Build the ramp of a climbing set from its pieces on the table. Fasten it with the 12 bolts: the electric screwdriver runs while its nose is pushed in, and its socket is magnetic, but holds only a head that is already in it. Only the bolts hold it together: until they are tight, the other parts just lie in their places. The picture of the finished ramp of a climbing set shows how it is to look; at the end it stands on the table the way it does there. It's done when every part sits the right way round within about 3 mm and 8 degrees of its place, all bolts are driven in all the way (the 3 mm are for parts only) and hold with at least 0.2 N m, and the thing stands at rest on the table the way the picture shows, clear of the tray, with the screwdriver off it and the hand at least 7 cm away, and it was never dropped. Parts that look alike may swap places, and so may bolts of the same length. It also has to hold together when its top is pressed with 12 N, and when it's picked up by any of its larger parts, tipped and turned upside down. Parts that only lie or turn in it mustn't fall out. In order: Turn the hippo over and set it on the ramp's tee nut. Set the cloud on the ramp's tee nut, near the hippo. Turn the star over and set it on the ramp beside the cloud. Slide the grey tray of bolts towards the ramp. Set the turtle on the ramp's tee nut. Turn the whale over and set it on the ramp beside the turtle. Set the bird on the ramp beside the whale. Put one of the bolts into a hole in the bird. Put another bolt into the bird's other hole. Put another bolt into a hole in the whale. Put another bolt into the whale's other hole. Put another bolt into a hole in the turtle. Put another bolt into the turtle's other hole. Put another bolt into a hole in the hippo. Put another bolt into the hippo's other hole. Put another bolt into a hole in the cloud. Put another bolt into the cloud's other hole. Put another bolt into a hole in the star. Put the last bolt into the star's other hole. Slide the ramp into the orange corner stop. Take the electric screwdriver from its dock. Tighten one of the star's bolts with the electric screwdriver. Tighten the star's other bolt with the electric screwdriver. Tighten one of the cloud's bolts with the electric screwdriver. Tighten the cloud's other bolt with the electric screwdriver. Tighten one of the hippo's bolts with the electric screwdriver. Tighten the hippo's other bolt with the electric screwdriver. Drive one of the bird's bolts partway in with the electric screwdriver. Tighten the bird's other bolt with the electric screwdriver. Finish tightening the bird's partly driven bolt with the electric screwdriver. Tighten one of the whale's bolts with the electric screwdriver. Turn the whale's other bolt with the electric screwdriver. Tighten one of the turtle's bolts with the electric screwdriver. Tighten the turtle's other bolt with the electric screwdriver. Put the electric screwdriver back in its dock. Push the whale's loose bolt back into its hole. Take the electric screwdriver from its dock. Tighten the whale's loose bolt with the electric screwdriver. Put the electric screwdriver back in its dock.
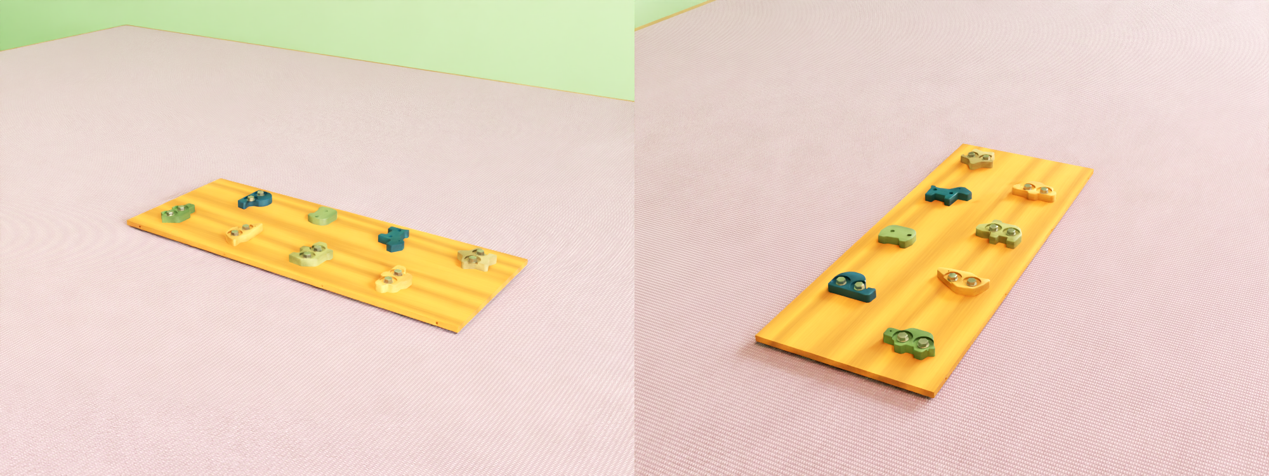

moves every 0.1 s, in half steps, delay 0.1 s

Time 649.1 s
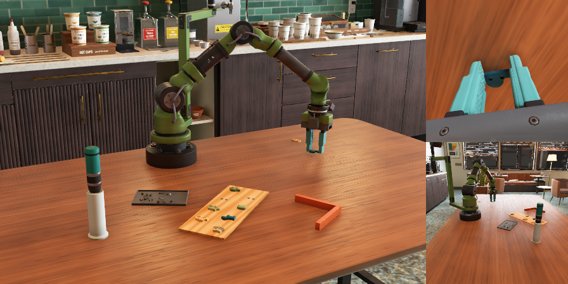C518 R585649692498600498589500455032e521549693

R483478454479446514500
R478484446477438520500
R477488444478434522500
R478490442476432526500
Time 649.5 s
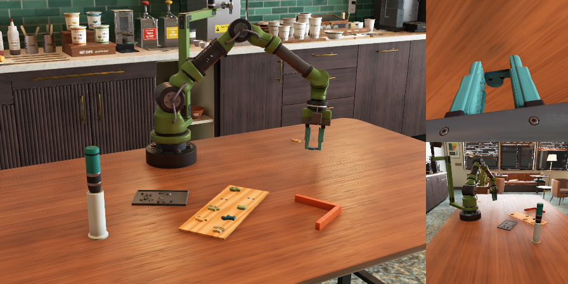C518 R580644680491598480600509498032e520547693

R477490439477430529500
R477492439479430532500
R478494442482434536500
R478494442480436539500
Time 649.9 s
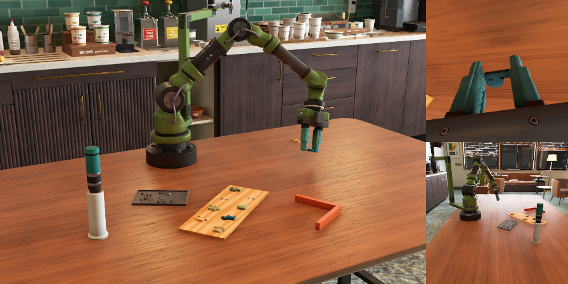C518 R575642667486590459583533545032e519546693

R478494442482436540500
R478494445485438544500
R479494443484442546500
R479494443486444547500
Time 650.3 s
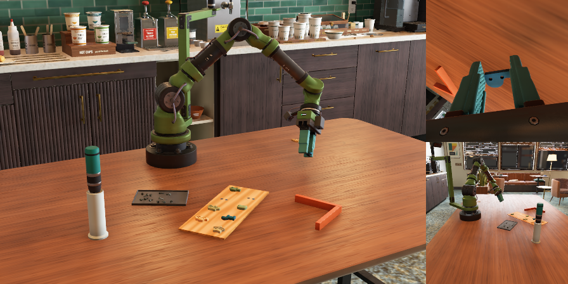C518 R571641656484580443546558568032e519546692

R478494445487444549500
R480496445488446552500
R480498445487448554500
R479500443488450556500
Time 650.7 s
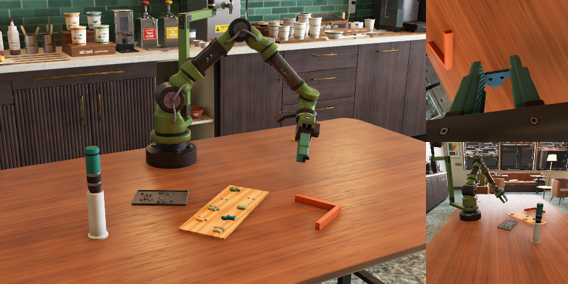C518 R566640642484566426484572568032e520547692

R478502442488450559500
R478502442488452559500
R478502445488454559500
R480502445488456561500
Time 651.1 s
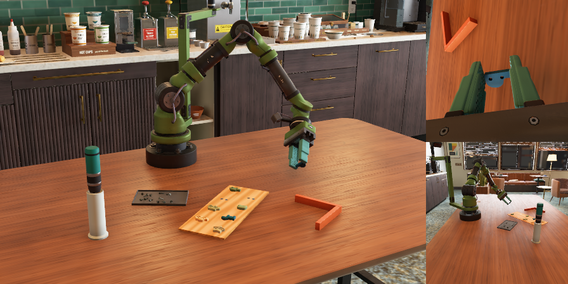C518 R562640631487554417437560549032e521549691

R479504447488458564500
R482504451489460562500
R484508456489466553500
R485512463490474542500
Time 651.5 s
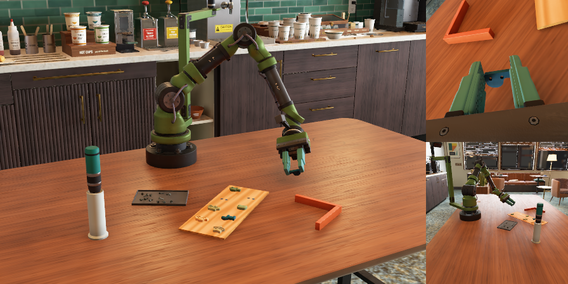C518 R557641618493540409403520516032e525552691

R490514475494482530500
R495514484497490519500
R497512492
R498508499
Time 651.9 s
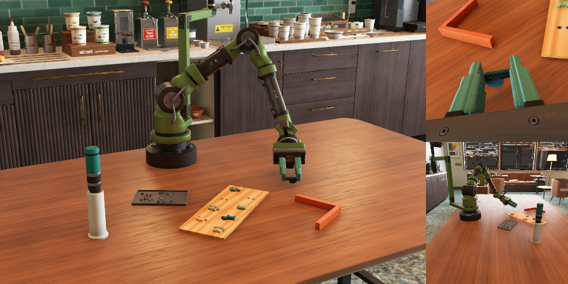C518 R555644613496536407400500504032e527556691

R499502502500500500500
R500500500
hold
hold
hold
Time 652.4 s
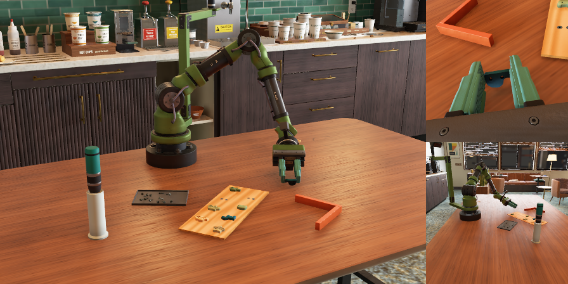C518 R555645613497536407400500504032e527556691

hold
R502502501500500500508
R501506503498500499500
R500508504
R500508504
R500508504
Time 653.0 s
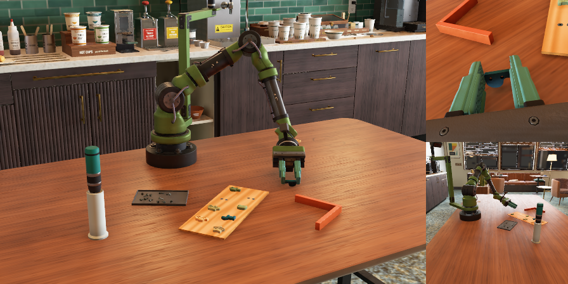C518 R555646614497535406400500504032e528558692

R501506507
R500504509
R499502511
R501502512
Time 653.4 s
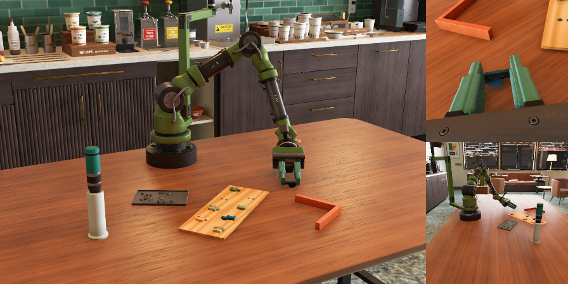C518 R555647616497535406400500504032e528558693

R501502512
R501502512
R500502513
R500502513
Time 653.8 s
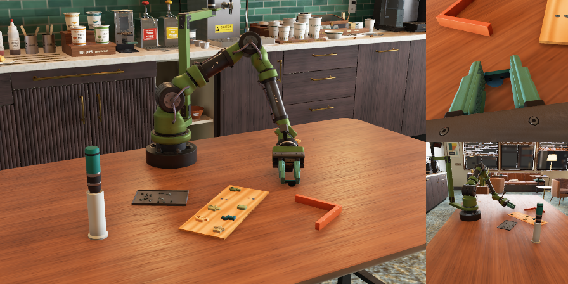C518 R555648618497535406400500504032e528558694

R501502512
R501502512
R500504513
R500504513
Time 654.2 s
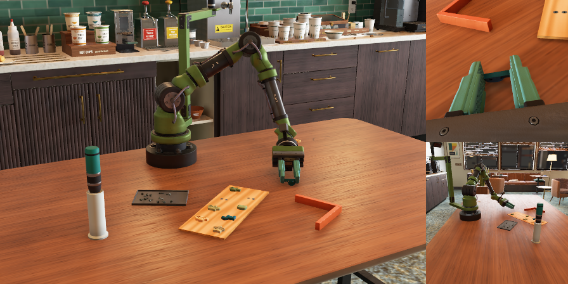C518 R555648621497535406400500504032e528558696

R499504511
R500504509
R500506509
R500504509505500498500
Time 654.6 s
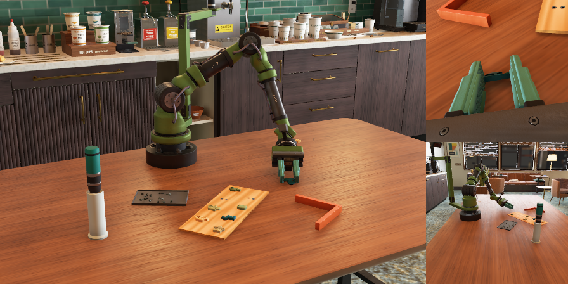C518 R555649623497535406400500504032e528559697

R502502505512500499500
R502502501521500499500
R500502500527500500500
R500502500531500500500
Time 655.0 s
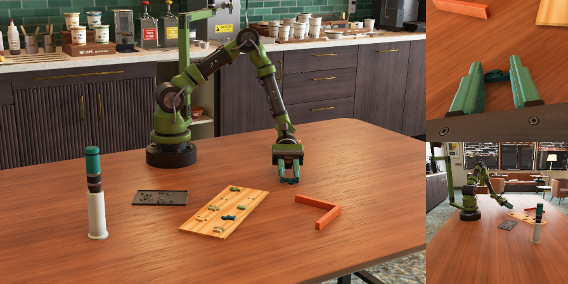C518 R556650624497548412400501504032e525553692

R500502500536500500500
R498502499537500498500
R500504500537500498500
R500504500537500498500
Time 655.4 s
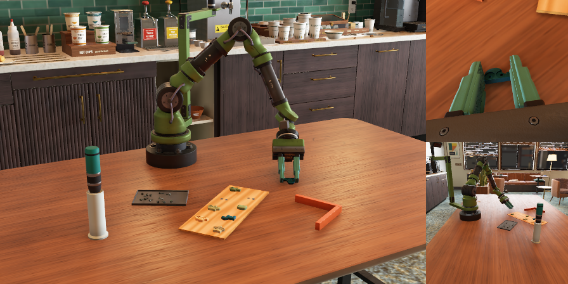C518 R555650624497570428400500504032e518543680

R500504500537500498500
R500504500536500500500
R500504500536500500500
R500504500537500498500
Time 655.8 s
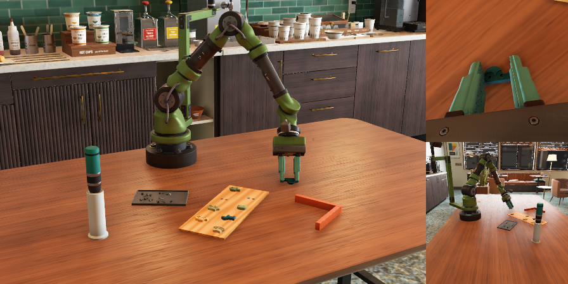C518 R555651624498587450400500504032e512538668

R500504500537500498500
R500504500536500500500
R499506502536500500500
R499508502536500500500
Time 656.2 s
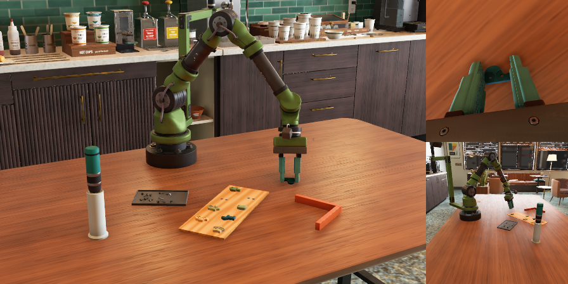C518 R556651625499596473400500504032e507537658

R499508502531500500500
R499506502525500499500
R499506502521500499500
R499504502515500501515
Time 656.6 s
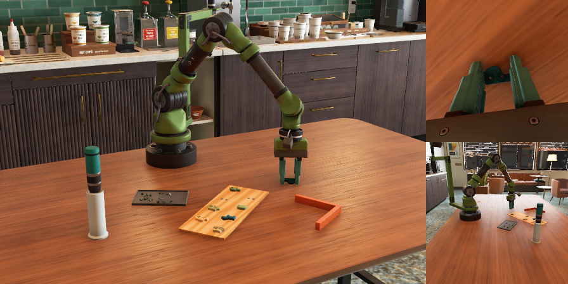C518 R556652625500600497400501504032e502540644

R500502500506500501509
hold
hold
hold
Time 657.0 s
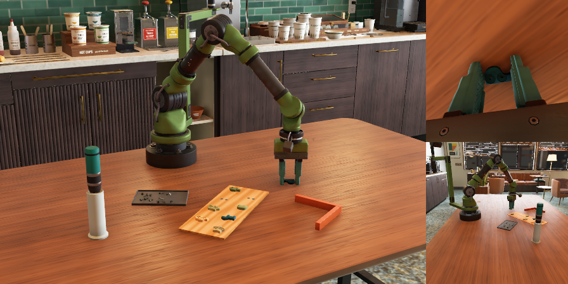C518 R556652625500600500400500504041e502541643

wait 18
R500500500500500500505
R500502500500498500500
R500502500500496500500
hold
R500502500500500500496
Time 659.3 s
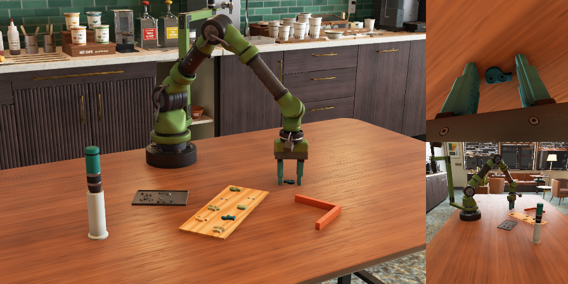C518 R556653626500600500400500503046e502541643

hold
hold
hold
R498502499500500500496
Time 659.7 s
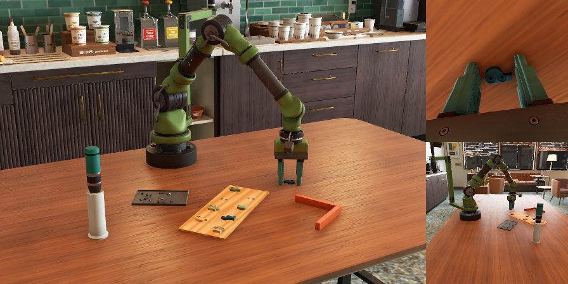C518 R556653625500600500400500503042e502541643

hold
R500502500500500500496
hold
R500502500500500500496
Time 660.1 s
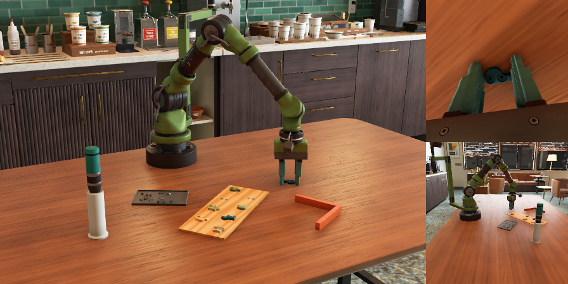C518 R556653625500600500400500503034e502541643

hold
R500502500500500500496
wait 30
R500498500
R500494500
R497486496
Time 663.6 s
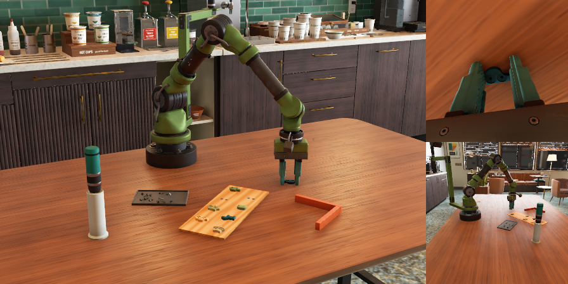C518 R556652625500600500400500503032e502541643

R493478492500502500500
R484472483502506501500
R472468471502510501500
R459470457500516500500
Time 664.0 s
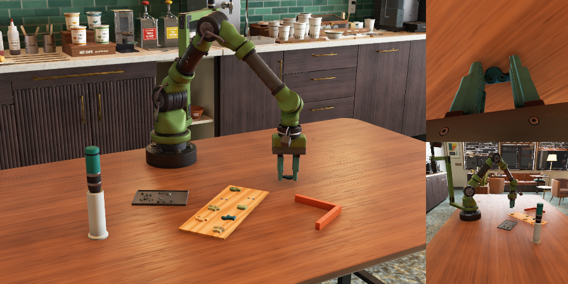C518 R552646622500600500400500507032e497538643

R445476444499520502500
R437484433499522502500
R435490428500524500500
R435496428500524500500
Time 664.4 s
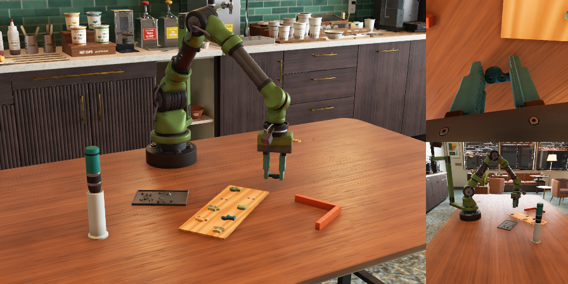C518 R539642608500600500403500524032e490535641

R436500430500524500500
R444508441500520500500
R455514451500516500500
R470518467498512499500
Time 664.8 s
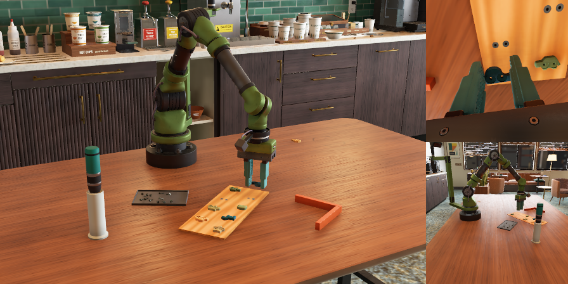C518 R527644595500600500408500538032e485536637

R481520479
R489516490499502502500
R496512496500502500500
hold
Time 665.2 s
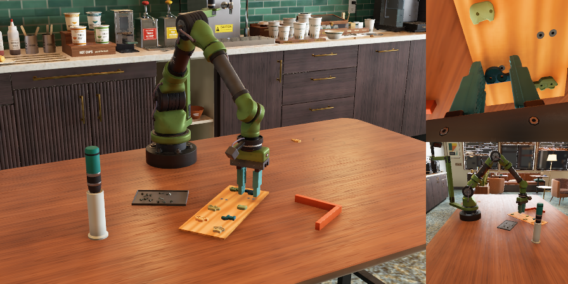C518 R524647592500600500409500541032e485538634

R499502502500500500500
R501500503
hold
hold
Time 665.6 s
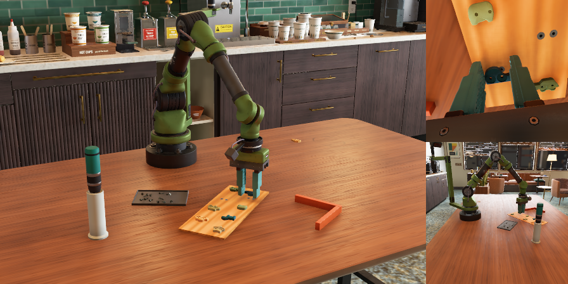C518 R524648592500600500409500541032e485538634

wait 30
R500502500
R500506500
R500510500
R500510500
R498508499
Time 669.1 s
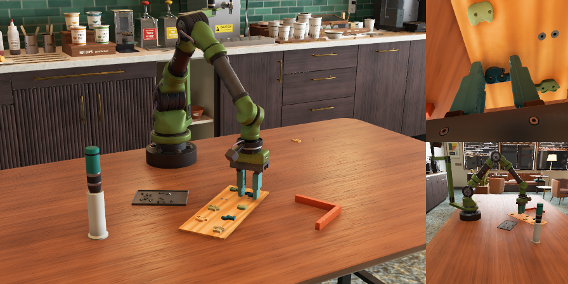C518 R524649592500600500409500541032e485538634

R498508499
R500508500
R500506500
hold
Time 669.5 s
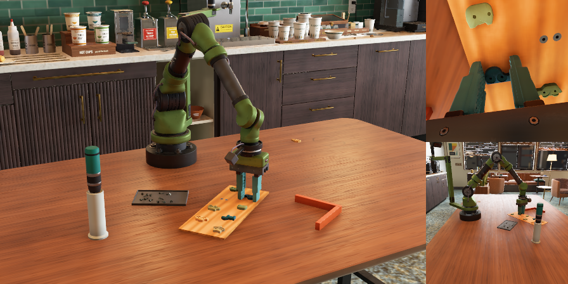C518 R524651592500600500409500541032e486539633

R500502500
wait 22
R500500500
hold
R500498500500500500514
R501498498500500500512
R501500498
hold
hold
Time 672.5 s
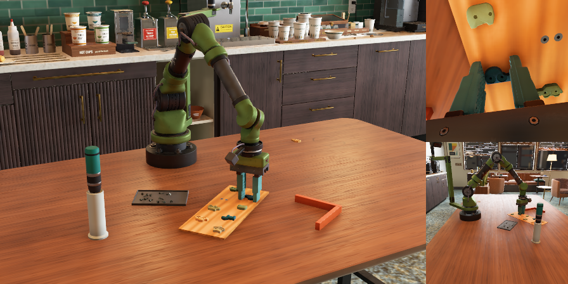C518 R524651592500600500409500541038e486539633

hold
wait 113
R500496500
R499492502
R502488505
